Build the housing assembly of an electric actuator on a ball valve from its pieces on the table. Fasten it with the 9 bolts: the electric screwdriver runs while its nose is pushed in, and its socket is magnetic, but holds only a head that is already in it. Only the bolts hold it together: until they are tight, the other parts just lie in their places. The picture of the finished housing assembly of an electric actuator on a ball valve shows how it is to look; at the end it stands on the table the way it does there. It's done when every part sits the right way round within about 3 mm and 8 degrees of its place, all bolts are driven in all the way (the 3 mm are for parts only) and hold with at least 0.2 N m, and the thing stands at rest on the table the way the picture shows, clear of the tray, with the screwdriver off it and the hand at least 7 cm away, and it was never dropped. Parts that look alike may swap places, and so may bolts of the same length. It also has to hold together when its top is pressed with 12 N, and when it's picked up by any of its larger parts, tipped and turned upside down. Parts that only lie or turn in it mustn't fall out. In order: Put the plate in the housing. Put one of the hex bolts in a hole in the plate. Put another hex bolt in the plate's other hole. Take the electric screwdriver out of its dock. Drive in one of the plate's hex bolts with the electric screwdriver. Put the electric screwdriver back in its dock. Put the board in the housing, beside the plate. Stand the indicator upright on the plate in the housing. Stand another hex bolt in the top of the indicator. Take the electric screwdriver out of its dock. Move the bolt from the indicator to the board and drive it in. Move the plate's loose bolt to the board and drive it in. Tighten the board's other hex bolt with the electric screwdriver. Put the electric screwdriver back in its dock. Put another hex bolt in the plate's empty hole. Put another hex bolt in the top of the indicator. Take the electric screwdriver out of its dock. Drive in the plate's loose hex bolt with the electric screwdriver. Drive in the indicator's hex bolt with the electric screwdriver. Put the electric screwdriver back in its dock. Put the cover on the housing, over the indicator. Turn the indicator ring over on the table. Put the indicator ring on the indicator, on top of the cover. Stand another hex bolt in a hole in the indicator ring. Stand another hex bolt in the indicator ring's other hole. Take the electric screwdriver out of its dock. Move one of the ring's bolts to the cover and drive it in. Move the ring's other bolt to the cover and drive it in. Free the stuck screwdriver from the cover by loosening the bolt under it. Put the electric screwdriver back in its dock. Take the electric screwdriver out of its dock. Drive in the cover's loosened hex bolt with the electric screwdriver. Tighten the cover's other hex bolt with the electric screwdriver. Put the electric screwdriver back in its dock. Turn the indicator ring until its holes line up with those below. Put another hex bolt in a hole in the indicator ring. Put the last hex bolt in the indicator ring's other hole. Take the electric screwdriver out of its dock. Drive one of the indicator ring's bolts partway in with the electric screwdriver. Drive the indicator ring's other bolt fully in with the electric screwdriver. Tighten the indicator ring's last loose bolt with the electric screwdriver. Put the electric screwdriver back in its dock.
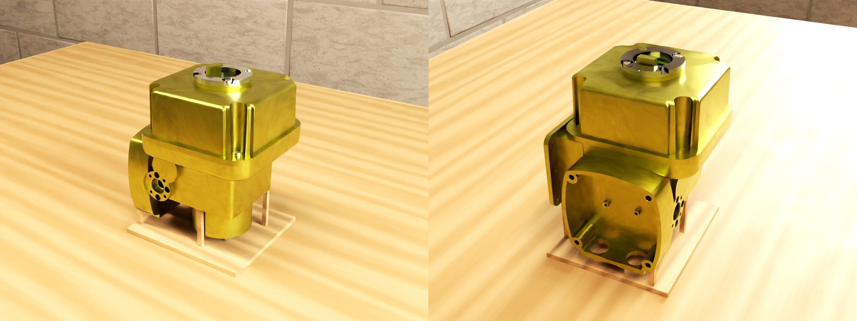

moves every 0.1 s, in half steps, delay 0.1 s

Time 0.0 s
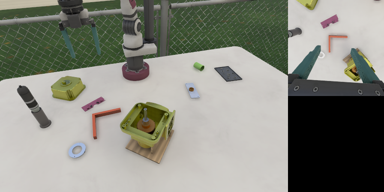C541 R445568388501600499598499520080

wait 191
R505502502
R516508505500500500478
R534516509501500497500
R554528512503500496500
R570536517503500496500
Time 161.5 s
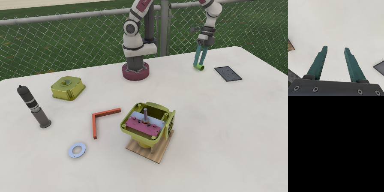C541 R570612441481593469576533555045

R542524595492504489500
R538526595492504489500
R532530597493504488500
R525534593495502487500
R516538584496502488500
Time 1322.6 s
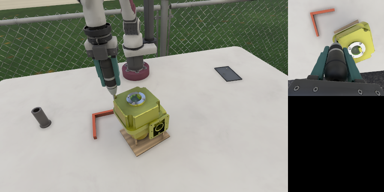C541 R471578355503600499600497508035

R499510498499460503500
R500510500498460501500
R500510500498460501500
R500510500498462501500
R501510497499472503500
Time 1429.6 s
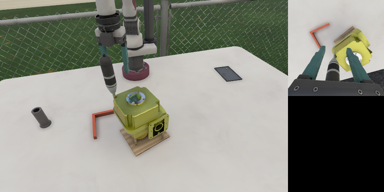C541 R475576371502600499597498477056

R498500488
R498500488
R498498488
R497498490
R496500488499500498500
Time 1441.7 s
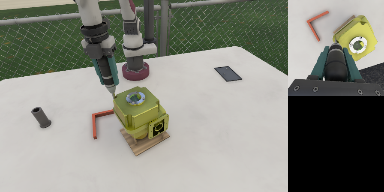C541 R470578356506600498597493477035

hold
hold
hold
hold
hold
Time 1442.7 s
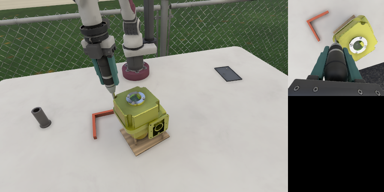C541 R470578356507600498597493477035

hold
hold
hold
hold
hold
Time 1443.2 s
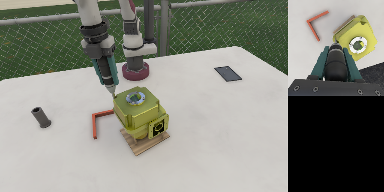C541 R470578356507600498597493477035

hold
hold
hold
hold
hold
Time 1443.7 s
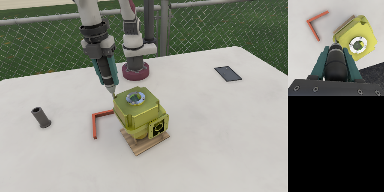C541 R470578356507600498597493477035

R505498497497500486500
R505498497496500484500
R505498497495500482500
R506498499494500481500
hold
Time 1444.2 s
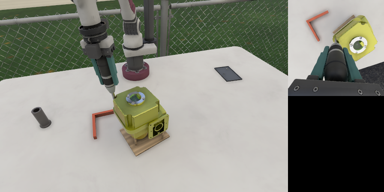C541 R470578356508600498597492477035

hold
hold
hold
hold
hold
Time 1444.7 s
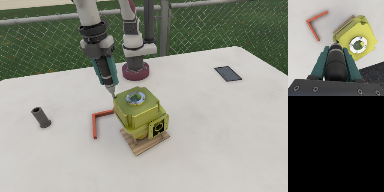C541 R470578357508600498597492477035

hold
hold
hold
hold
hold
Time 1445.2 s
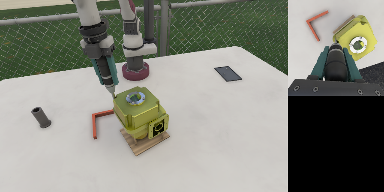C541 R470578357508600498597492477035

R506502499
hold
R505504497
R505506497
R506508499
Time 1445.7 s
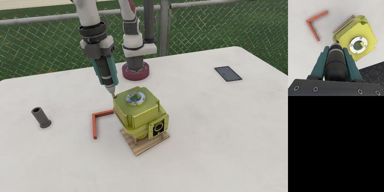C541 R469578356508600498597491477035

R506508499
R505508497
R505508497
hold
R506508499495500482500
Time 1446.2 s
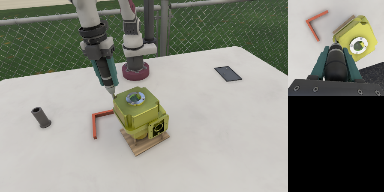C541 R470579356508600498597491477035

hold
hold
hold
hold
hold
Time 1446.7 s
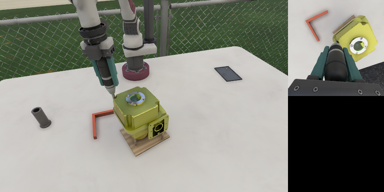C541 R469579357508600498597491477035

hold
hold
R506506499
R506504499
R505502497
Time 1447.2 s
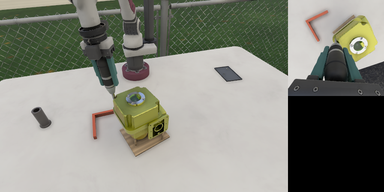C541 R470578357508600498597491477035

hold
R506502499
R506500499
R506500499
R506500499
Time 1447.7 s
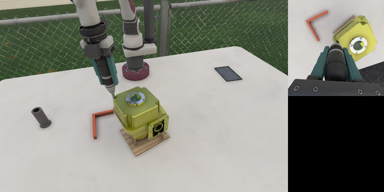C541 R469578357508600498597492477035

hold
R506500499
hold
hold
hold
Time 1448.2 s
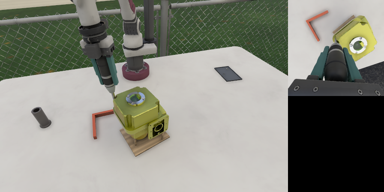C541 R469578357508600498597491477035

hold
hold
hold
hold
hold
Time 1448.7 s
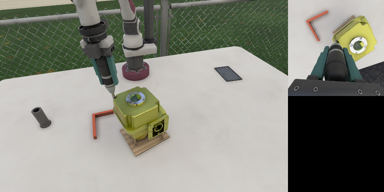C541 R470578357508600498597492477035

hold
R505500497497500486500
R505500497496500488500
R506498499497500490500
R506498499499500494500
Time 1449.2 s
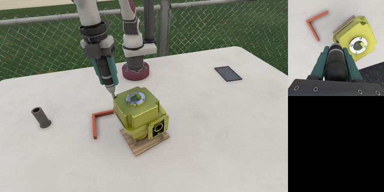C541 R470578357507600498597492477035

R505498497498500496500
R505498497498500496500
R504498498499500498500
R504498498500500500500
R504498498500500504500
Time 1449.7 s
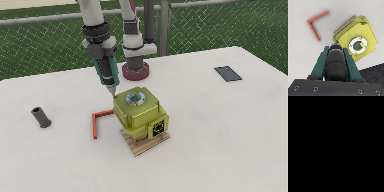C541 R471578356504600499597495477035

hold
R500498500499500503500
hold
hold
hold
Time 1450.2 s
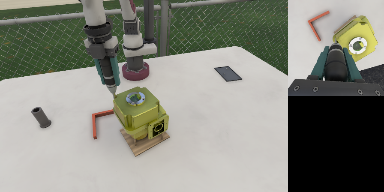C541 R471578356503600499597497477035

hold
hold
hold
hold
hold
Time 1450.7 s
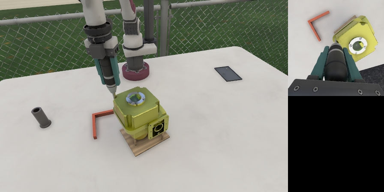C541 R471578356503600499597497477035

hold
R500496500
hold
R498494501
R498492501
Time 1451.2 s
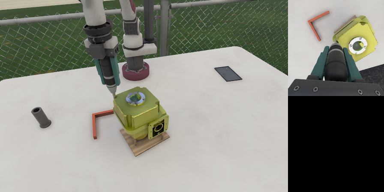C541 R471578356503600499597497477035

hold
hold
hold
hold
hold
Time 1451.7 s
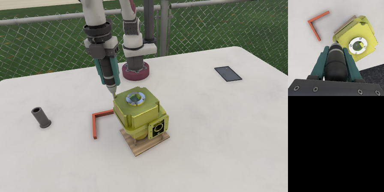C541 R471578356503600499597497477035

hold
hold
hold
hold
R499494498
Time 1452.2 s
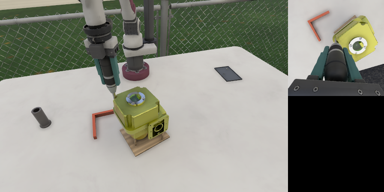C541 R471578356503600499597497477035

hold
R497496499
R497498499
hold
hold
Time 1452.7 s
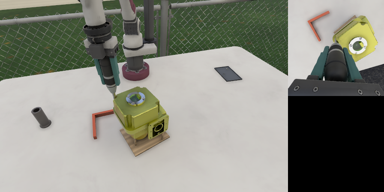C541 R471578356503600499597497477035

hold
hold
hold
hold
hold
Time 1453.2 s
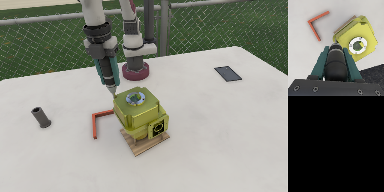C541 R471578356504600499597496477035

hold
hold
hold
hold
hold
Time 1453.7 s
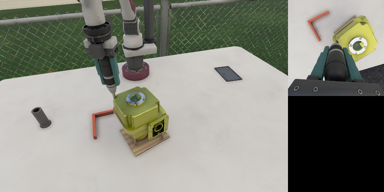C541 R471578356504600499597496477035

hold
hold
hold
hold
hold
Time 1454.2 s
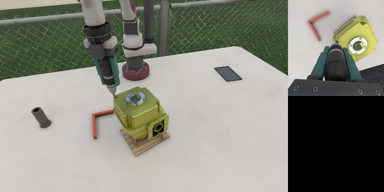C541 R471578356504600499597496477035

hold
hold
hold
hold
hold
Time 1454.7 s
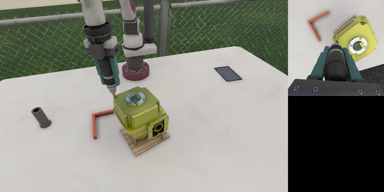C541 R471578356504600499597496477035

hold
hold
hold
hold
hold
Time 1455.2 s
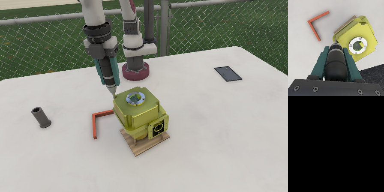C541 R471578356504600499597496477035

hold
hold
hold
hold
hold
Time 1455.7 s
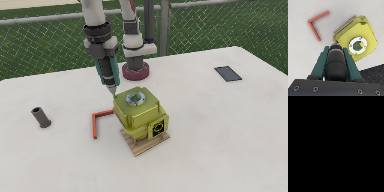C541 R471578356504600499597496477035

hold
hold
hold
hold
hold
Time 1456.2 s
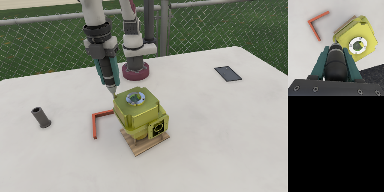C541 R471578356504600499597496477035

hold
hold
hold
hold
hold
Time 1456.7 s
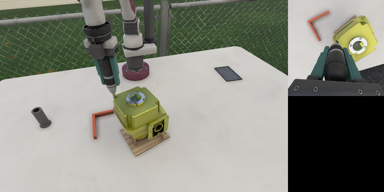C541 R471578356503600499597496477035

hold
hold
hold
hold
hold
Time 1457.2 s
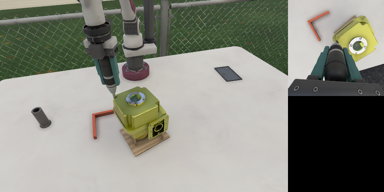C541 R471578356504600499597496477035

hold
hold
R500498500499502503500
R499498498501524502500
R499500498501552502500
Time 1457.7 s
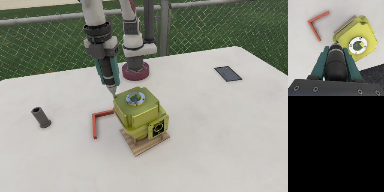C541 R471578356503600499596497471035

R500500500501568502500
R498500501501572502500
R498500501501572502500
R498498501503570501500
R500498500503548501500
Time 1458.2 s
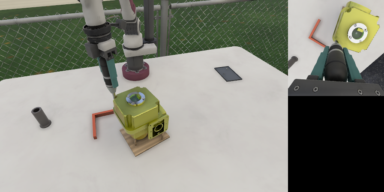C541 R471578356503600499560497420035

R500498500501520502500
R498498501501504502500
hold
hold
hold
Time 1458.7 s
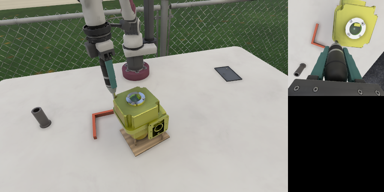C541 R471578356503600499552498415035

hold
hold
hold
R498498501498500501500
R498498501496500500500
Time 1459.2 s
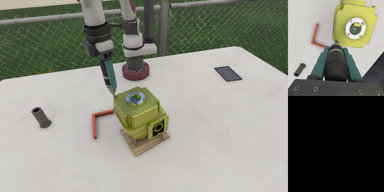C541 R471578356504600499552497415035

R498500501495500498500
R498500501492500498500
R498500501491500496500
hold
hold
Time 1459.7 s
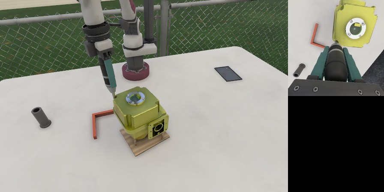C541 R470578357505600497552495415035

hold
hold
hold
hold
hold
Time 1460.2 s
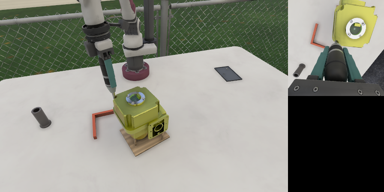C541 R470578357505600497552495415035

hold
hold
hold
R501500497492500498500
R501500497491500496500
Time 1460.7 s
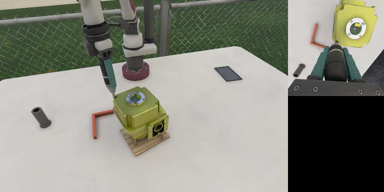C541 R470578357505600497552495415035

R501498497488500495500
hold
hold
hold
hold
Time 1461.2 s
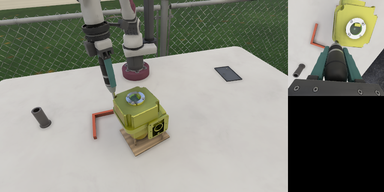C541 R470578357505600496552494415035

hold
hold
hold
hold
hold
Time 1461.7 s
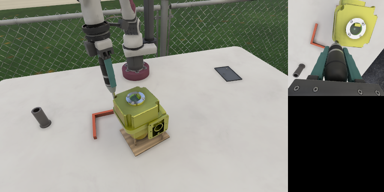C541 R470578357505600496552494415035

hold
hold
R500498496488500495500
R500498496487500493500
R502498495487500493500
